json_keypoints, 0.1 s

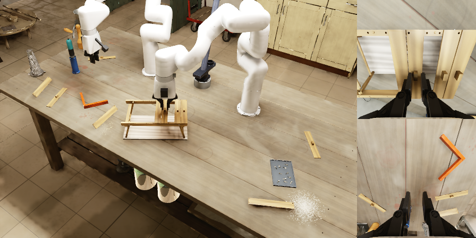R 370 -480 200, 0 0 -100, 100 7 0, 24. L 436 49 154, 0 0 -100, -56 83 0, 17. Camera 1419 793 1126, -63 -42 -65, -56 83 0
{"right": {"points": [370.0, -479.8, 320.1, 348.0, -481.8, 200.1, 392.0, -478.5, 200.1]}, "left": {"points": [435.4, 48.3, 273.9, 425.6, 63.9, 153.9, 446.1, 33.3, 153.9]}}

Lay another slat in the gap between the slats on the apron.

{"right": {"points": [369.9, -480.0, 320.1, 347.9, -482.0, 200.1, 391.9, -478.7, 200.1]}, "left": {"points": [425.4, 68.2, 286.9, 413.4, 84.7, 166.9, 438.3, 52.2, 166.9]}}
